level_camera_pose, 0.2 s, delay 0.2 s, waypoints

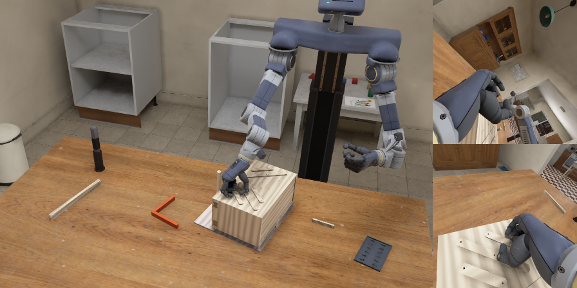R 93 1069 1329, 15 95 -27, -96 7 -28, 12, tips 17 28 107, 17 66 108, 7 44 73, -10 40 65, -22 39 59. L 457 872 1359, -93 -28 26, 27 0 96, 12, tips 17 -28 107, 18 -66 108, 6 -44 74, -10 -40 66, -21 -39 59. Base. Camera 1230, 1 53 85, 100 -2 0
R523767582515595473404507472012t500500500i500500500m500500500r500500500l500500500 L614718590407472526527500596012t500500500i500500500m500500500r500500500l500500500 B500500500

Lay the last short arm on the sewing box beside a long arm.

R523757582i500499499l500501500 L614718590408472526528499596012t501501500
